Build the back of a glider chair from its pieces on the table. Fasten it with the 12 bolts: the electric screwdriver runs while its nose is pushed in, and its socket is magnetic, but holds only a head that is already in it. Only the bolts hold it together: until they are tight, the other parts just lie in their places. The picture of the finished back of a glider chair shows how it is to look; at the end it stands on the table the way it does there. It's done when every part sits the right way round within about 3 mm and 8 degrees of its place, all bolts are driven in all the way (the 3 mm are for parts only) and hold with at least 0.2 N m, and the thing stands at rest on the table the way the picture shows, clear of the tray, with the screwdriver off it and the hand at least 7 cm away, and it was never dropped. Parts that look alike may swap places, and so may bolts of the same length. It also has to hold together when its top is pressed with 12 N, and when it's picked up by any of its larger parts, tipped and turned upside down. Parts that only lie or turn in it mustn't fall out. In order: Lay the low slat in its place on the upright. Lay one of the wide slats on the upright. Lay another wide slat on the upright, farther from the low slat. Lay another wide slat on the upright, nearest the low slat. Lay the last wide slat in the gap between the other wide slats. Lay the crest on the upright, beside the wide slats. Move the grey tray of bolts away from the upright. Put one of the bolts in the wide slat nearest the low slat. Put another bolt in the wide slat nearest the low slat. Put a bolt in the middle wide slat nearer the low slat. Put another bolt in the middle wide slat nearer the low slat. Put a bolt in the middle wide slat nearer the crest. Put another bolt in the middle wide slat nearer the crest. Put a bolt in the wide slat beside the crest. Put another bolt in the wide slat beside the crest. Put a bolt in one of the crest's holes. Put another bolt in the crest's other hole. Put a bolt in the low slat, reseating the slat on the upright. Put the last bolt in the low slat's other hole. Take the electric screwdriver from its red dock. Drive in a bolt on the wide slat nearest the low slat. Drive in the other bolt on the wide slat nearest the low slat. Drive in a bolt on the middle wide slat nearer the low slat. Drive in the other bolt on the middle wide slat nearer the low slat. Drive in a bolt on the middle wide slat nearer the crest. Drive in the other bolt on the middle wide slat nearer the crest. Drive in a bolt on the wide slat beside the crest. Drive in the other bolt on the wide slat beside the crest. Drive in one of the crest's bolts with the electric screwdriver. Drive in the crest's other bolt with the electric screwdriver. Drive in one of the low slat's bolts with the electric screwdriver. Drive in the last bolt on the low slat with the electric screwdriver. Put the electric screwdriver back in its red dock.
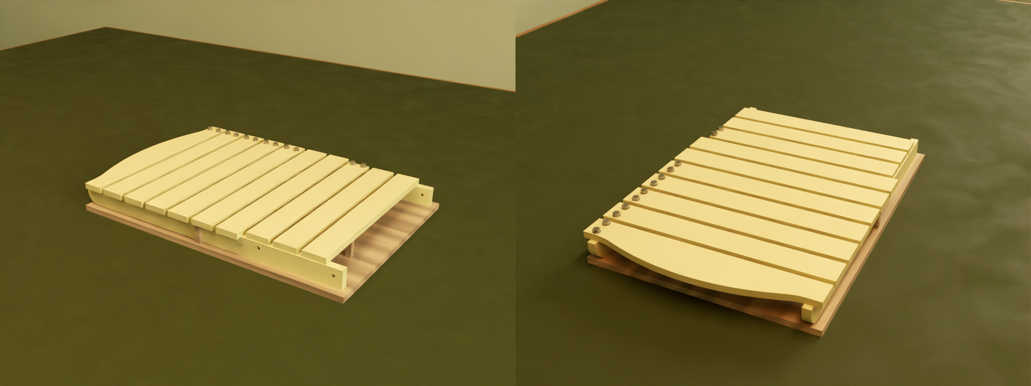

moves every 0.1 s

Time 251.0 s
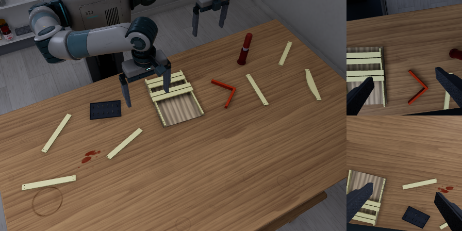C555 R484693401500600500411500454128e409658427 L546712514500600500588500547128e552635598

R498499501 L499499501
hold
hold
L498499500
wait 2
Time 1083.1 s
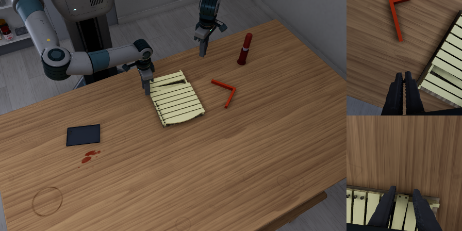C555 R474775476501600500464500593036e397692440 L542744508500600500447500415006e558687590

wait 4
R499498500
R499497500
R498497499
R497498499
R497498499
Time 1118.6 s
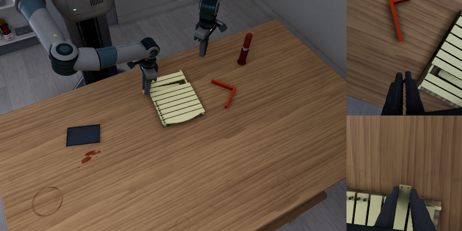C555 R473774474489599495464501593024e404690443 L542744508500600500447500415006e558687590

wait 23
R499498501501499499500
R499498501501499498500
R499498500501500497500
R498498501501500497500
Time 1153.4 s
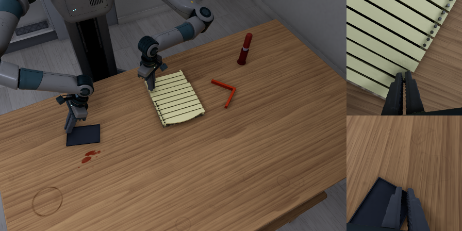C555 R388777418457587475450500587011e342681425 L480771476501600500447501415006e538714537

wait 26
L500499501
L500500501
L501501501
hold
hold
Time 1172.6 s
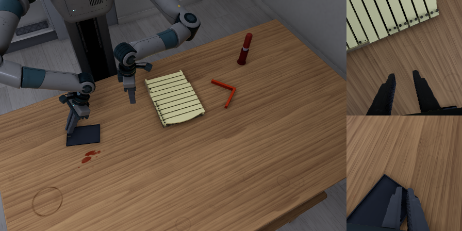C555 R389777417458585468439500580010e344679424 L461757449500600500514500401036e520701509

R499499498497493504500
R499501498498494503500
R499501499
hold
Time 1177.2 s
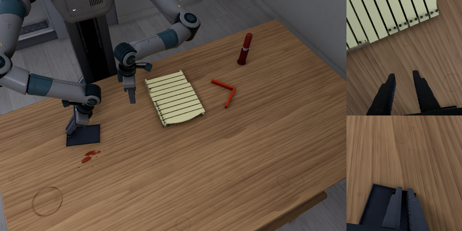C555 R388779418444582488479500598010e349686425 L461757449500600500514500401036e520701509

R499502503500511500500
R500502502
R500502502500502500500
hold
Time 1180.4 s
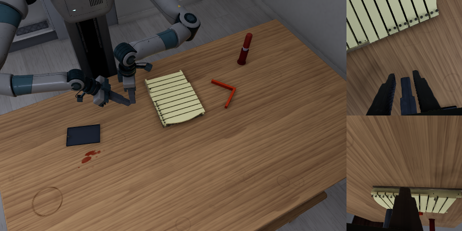C555 R457765448572569510487500599000e325708432 L461757449500600500514500401036e520701509

hold
hold
hold
L500499501
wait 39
R499499501
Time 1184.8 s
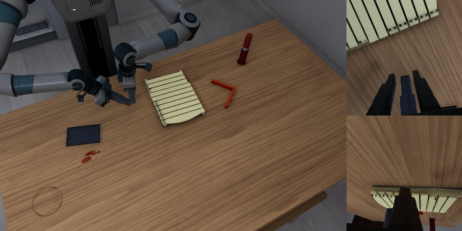C555 R458765448572568510487500599000e325708432 L461757449500600500514500401036e520701509

R496499501
R491499500
R484499499499500501500
R476499495499500504540
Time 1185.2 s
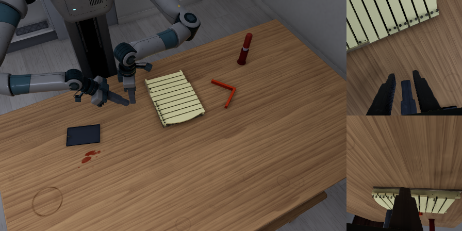C555 R454765448572569509487500599000e323707432 L461757449500600500514500401036e520701509

R468499488499499508540
R461500481498499513540
R456500474497499519540e491466493
R453499468496499524540
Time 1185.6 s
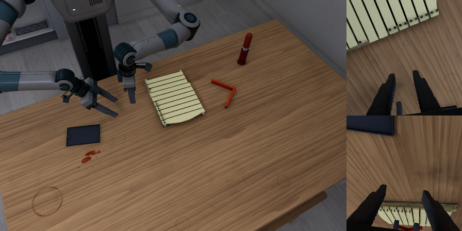C555 R439765440559580508486501599085e316700432 L461757449500600500514500401036e520701509

R451498462496499528536
R450496460496500531500
R450495460496500531500e521465489
R453494463496499530500
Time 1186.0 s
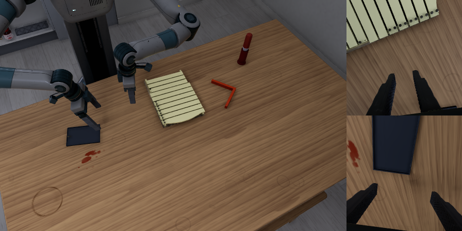C555 R422765426527596504486500599110e319687428 L461757449500600500514500401036e520701509

R458494468496499526500
R467493475497499521500
R475495482497500515500
R485497489498500510500
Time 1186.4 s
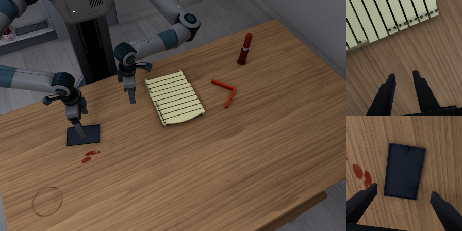C555 R410763417504600501485500599110e324680426 L461757449500600500514500401036e520702508

R492498495
hold
hold
hold
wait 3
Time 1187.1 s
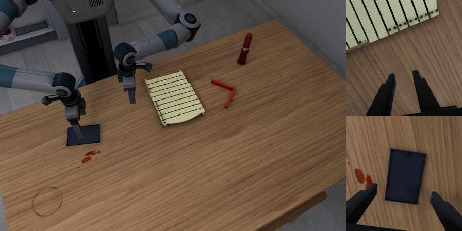C555 R409763416501600500485500599110e326679426 L461757449500600500514500401036e520702508

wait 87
R500499501500500500493
R500500501500503500500
R499501500500507499493
R498502500501513498500
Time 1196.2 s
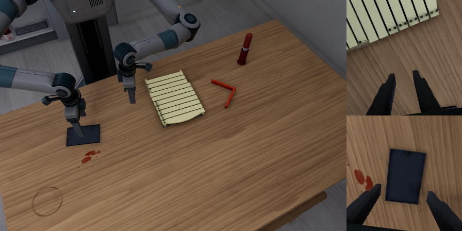C555 R409763416501600500488500599096e325679426 L461757449500600500514500401036e520702508

R497502500501519497493
R495502501502527496500
R494502501503534495493
R493503501504539494500
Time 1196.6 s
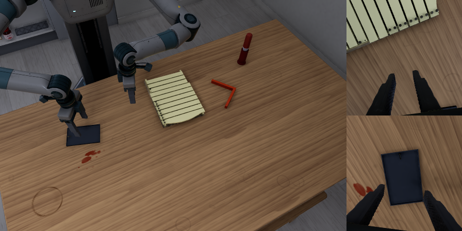C555 R407765416506600502519497598082e321681427 L461757449500600500514500401036e520702508

R492503500505541494493
R492503500506542494500e480506506
R493503500507542495493
R493504500508542495500
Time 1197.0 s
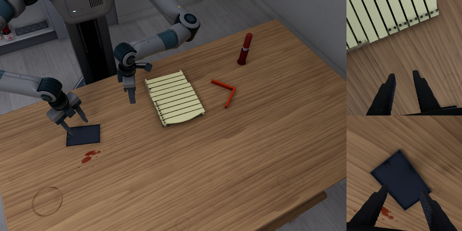C555 R404766415515599503565488575068e313683430 L461757449500600500514500401036e520702508

R493504500509542495493
R493503499510542495500
R493503500510542495493
R494503500511542495500e483505508
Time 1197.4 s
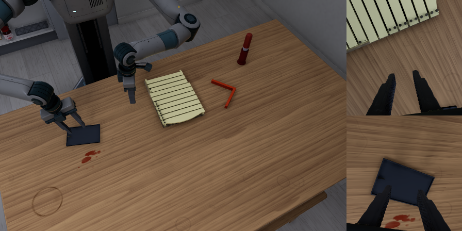C555 R402768415523597505592476531054e305687433 L461757449500600500514500401036e520702508

R493503500512542496493
R493503501514541496500
R492503501514541496493
R493503501515540496500
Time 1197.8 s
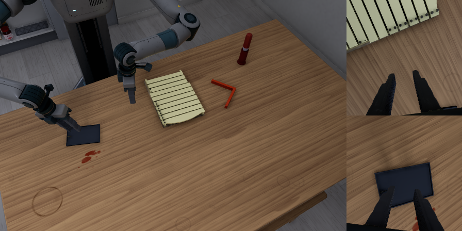C555 R399769415531595507593471477040e299688436 L461757449500600500514500401036e520702509

R493502500516540496493
R493503500517540496500e486503507
R493502499518539497493
R493503500518538497500
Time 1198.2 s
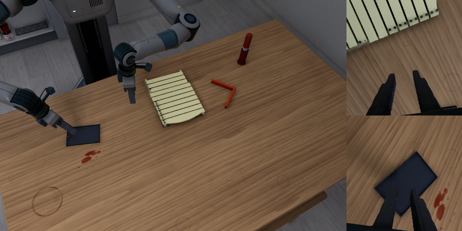C555 R396771414540591509568477430026e293690439 L461757449500600500514500401036e520702508

R493504500518536497493
R494507501517532497500
R495509501515527498493
R497511501511520499500
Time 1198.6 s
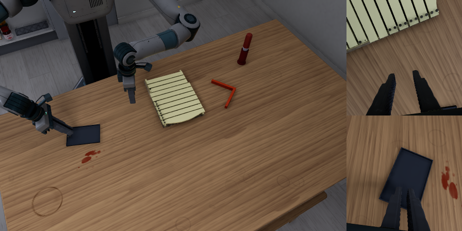C555 R394773414547588510533493406012e288691442 L461757449500600500514500401036e520702508

R498511500507513499496
R498510501504507499500
R499507501
hold
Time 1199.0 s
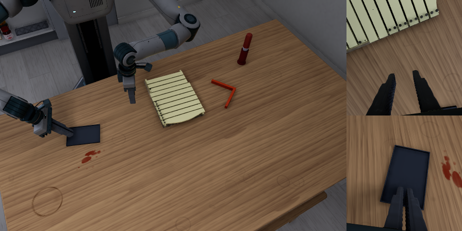C555 R393777414549587510521500402006e287693443 L461757449500600500514500401036e520702508

R500501501
hold
hold
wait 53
R501500501
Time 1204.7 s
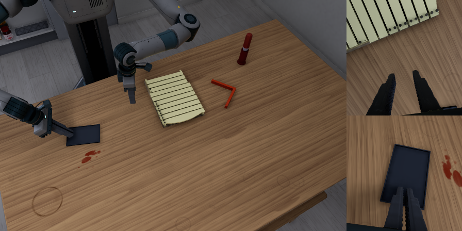C555 R393778414549587510521500402006e287693443 L461757449500600500514500401036e520702508

R501501501
R501503502
R501505502
R501505502
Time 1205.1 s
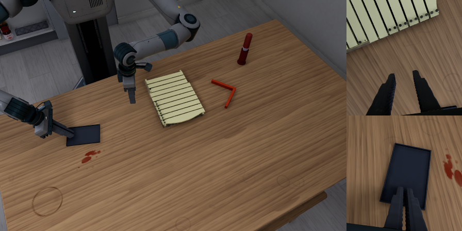C555 R394779414549587510521500402006e288694443 L461757449500600500514500401036e520702508

R501504501
R501503501
R501502501500500501500
hold
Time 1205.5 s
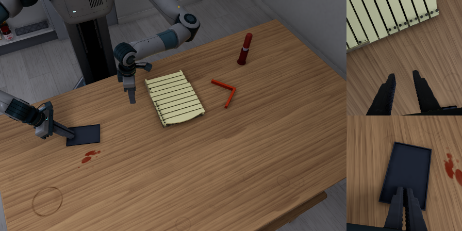C555 R394780414549587510521500402006e288695443 L461757449500600500514500401036e520702508

hold
hold
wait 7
R501500502500500500497
hold
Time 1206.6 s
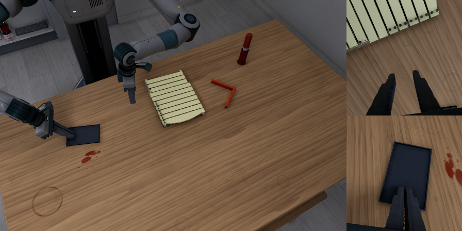C555 R394780414548587510521500402002e288695442 L461757449500600500514500401036e520702508

hold
hold
R501500502500500500497
R501498502
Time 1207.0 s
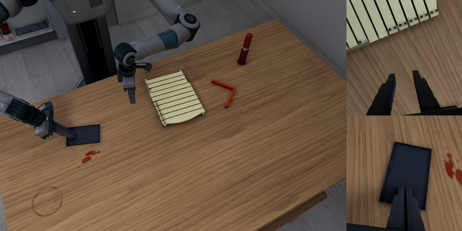C555 R394780414548587510521500402002e288695442 L461757449500600500514500401036e520702508

R501496502
R502492501499499500500
R503488502498497499500
R505486504496494498500
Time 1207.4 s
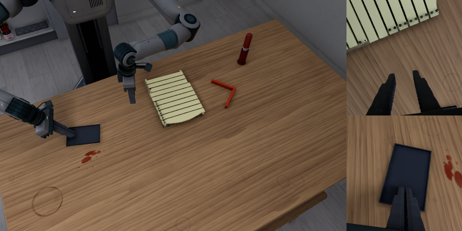C555 R394779414548587510522499402002e288694442 L461757449500600500514500401036e520702508

R509486506493489497500
R513488508490483495500
R517489511486477494500e506499497
R521492514483472492500
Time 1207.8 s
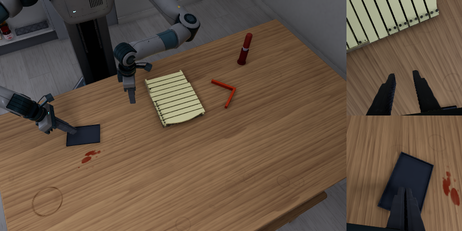C555 R398774416551585510540487409002e288693442 L461757449500600500514500401036e520702508

R525494516480469491500
R526496518479467491500
R526495517477467491500
R526495517477467491500
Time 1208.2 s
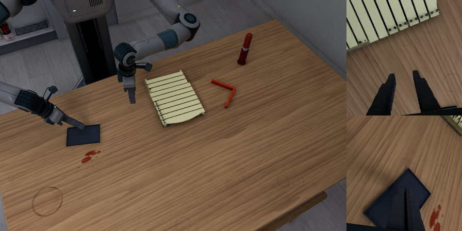C555 R407773422556582510568461438002e291695441 L461757449500600500514500401036e520702508

R527494517476468490500
R527494517476468490500e512505494
R527494517475468490500
R527494517475468490500
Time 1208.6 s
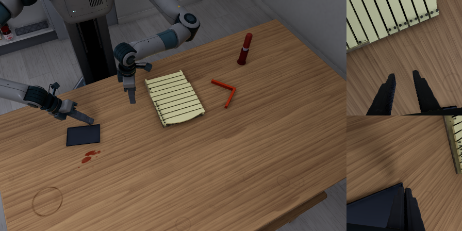C555 R417771427562578509578440484002e295697439 L461757449500600500514500401036e520702508

R527494518474469491500
R527494518474470491500
R527495519473470491500
R527495519473470490500
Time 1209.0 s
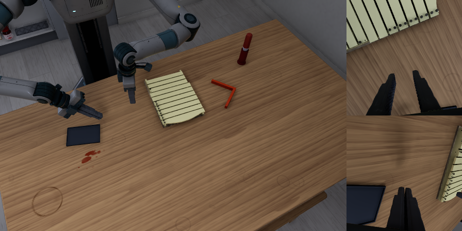C555 R426769433567574509568435534002e299700438 L461757449500600500514500401036e520702508

R526495518473471490500e517504494
R526494517472471490500
R526493517471472491500
R526495518471472491500
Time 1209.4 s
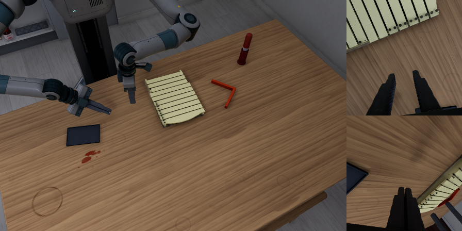C555 R436768439572569510540448575002e305701436 L461757449500600500514500401036e520702508

R527495517471473491500
R527495517471474491500
R528495516472476491500e524501492
R528495516475479492500
